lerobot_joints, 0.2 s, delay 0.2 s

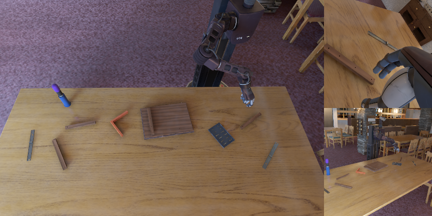R joints 93 49 -114 118 45 -54 73, 494 -122 150, -1 -1 -100, 96 27 -1, 44, tips 12 11 104, 20 68 105, 5 68 105, -8 34 55, -17 33 50. Torso joints 669. Base. Camera 1006 -828 1180, -50 16 -85, 28 96 2
{"j1.pos": 93.2, "j2.pos": 48.6, "j3.pos": -113.6, "j4.pos": 117.7, "j5.pos": 44.6, "j6.pos": -54.0, "j7.pos": 72.6, "grip.pos": 54, "thumb_x.pos": 12.1, "thumb_y.pos": 11.4, "thumb_z.pos": 104.4, "index_x.pos": 19.7, "index_y.pos": 67.6, "index_z.pos": 105.2, "middle_x.pos": 5.0, "middle_y.pos": 67.6, "middle_z.pos": 105.4, "ring_x.pos": -8.1, "ring_y.pos": 33.5, "ring_z.pos": 55.2, "little_x.pos": -17.4, "little_y.pos": 32.8, "little_z.pos": 49.8, "t1.pos": 668.7, "forward.pos": 0.0, "left.pos": 0.0, "turn_left.pos": 0.0}

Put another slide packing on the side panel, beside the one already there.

{"j1.pos": 92.7, "j2.pos": 46.4, "j3.pos": -113.0, "j4.pos": 114.7, "j5.pos": 45.7, "j6.pos": -51.6, "j7.pos": 70.4, "grip.pos": 54, "thumb_x.pos": 12.2, "thumb_y.pos": 11.3, "thumb_z.pos": 104.4, "index_x.pos": 19.7, "index_y.pos": 67.8, "index_z.pos": 105.2, "middle_x.pos": 4.9, "middle_y.pos": 67.7, "middle_z.pos": 105.4, "ring_x.pos": -8.2, "ring_y.pos": 33.8, "ring_z.pos": 54.4, "little_x.pos": -17.8, "little_y.pos": 33.3, "little_z.pos": 49.2, "t1.pos": 668.7, "forward.pos": 0.0, "left.pos": 0.0, "turn_left.pos": 0.0}
